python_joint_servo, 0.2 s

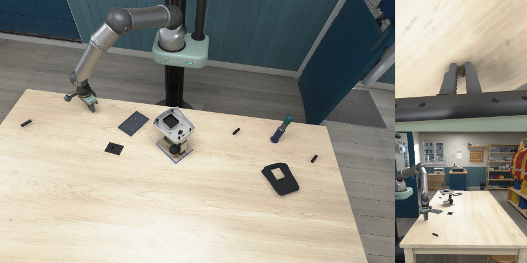R joints 25 65 -28 90 47 36 138, 435 -397 772, 1 -1 -100, -59 -81 0, 12. Torso joints 588. Base. Camera 1219 159 1788, -57 4 -82, -7 99 9
arm.servo_j([0.445, 1.135, -0.494, 1.578, 0.821, 0.633, 2.405])
arm.gripper.move(0.012)
torso.move(0.588)
base.move(0.000, 0.000, 0.000)

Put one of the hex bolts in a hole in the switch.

arm.servo_j([0.446, 1.141, -0.492, 1.573, 0.823, 0.631, 2.405])
arm.gripper.move(0.015)
